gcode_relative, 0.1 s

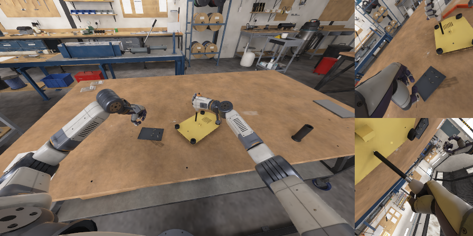R 791 36 176, 94 34 -6, -34 93 -12, 0, tips 35 64 103, 20 38 68, 6 37 68, -9 33 63, -22 31 61. L 539 300 142, -1 -1 -100, -98 18 1, 3, tips 17 -34 107, 18 -60 108, 6 -44 74, -10 -40 66, -21 -39 59. Base. Head 12 42. Camera 132 17 583, 73 15 -67, 20 -98 0

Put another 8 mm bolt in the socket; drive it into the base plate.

T1 G91 G1 X0.0 Y0.1 Z-0.4
